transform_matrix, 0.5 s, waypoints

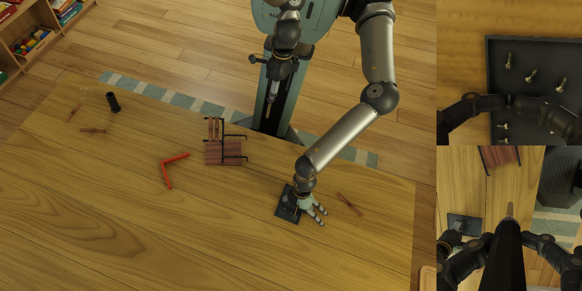R 388 28 377, 4 -1 -100, -98 -17 -4, 21, tips 0 -22 144, 23 78 145, 0 17 145, -23 78 145. L 597 246 4, 2 12 -99, -10 -99 -12, 8, tips 0 13 128, 23 -103 129, 0 -12 130, -23 -103 129. Base. Camera 1105 111 1143, -50 -19 -85, -36 93 0
right matrix: 0.170 -0.984 0.045 0.388 -0.985 -0.171 -0.011 0.028 0.019 -0.042 -0.999 0.377; gripper: 0.021; thumb: 0.000 -0.022 0.144; index: 0.023 0.078 0.145; middle: 0.000 0.017 0.145; ring: -0.023 0.078 0.145
left matrix: 0.994 -0.104 0.016 0.597 -0.105 -0.988 0.115 0.246 0.003 -0.116 -0.993 0.004; gripper: 0.008; thumb: 0.000 0.013 0.128; index: 0.023 -0.103 0.129; middle: 0.000 -0.012 0.130; ring: -0.023 -0.103 0.129
base: 0.000 0.000 0.000

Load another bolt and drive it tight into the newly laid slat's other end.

right matrix: 0.170 -0.984 0.045 0.389 -0.985 -0.171 -0.011 0.029 0.019 -0.043 -0.999 0.378; gripper: 0.007; thumb: 0.000 -0.002 0.136; middle: 0.000 -0.011 0.131
left matrix: 0.995 -0.104 0.015 0.597 -0.105 -0.987 0.120 0.246 0.002 -0.121 -0.993 -0.003; gripper: 0.000; thumb: 0.000 0.011 0.128; index: 0.023 -0.094 0.137; middle: 0.000 -0.006 0.128; ring: -0.023 -0.093 0.137
base: 0.000 0.001 0.000
